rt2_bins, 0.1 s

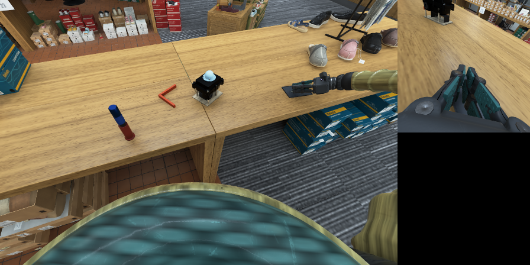R 907 -505 48, 34 80 -49, 92 -39 0, 6. Base. Camera 124 3 655, 59 3 -81, 6 -100 0

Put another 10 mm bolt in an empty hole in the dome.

0 128 137 130 124 130 124 242 128 128 128
